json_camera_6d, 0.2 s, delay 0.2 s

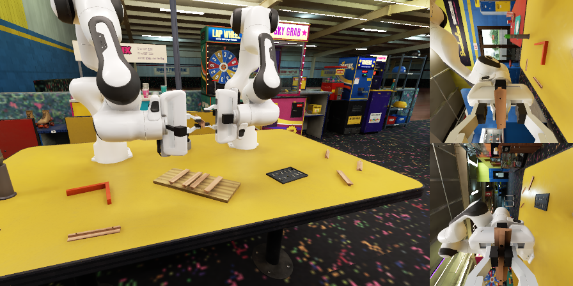R -57 -63 668, 95 -8 29, -1 95 30, 7. L -27 -93 770, -95 8 -29, -1 95 30, 38. Camera 401, 1 -95 -30
{"right": {"position": [-0.057, -0.063, 0.668], "rotation": [0.302, 0.288, -0.909, -0.012, 0.954, 0.299], "gripper": 0.007}, "left": {"position": [-0.027, -0.093, 0.770], "rotation": [-0.304, -0.289, 0.908, -0.010, 0.954, 0.300], "gripper": 0.038}}

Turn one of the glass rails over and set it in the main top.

{"right": {"position": [-0.057, -0.063, 0.668], "rotation": [0.302, 0.289, -0.908, -0.013, 0.954, 0.299], "gripper": 0.000}, "left": {"position": [-0.034, -0.093, 0.768], "rotation": [-0.304, -0.289, 0.908, -0.008, 0.954, 0.301], "gripper": 0.038}}
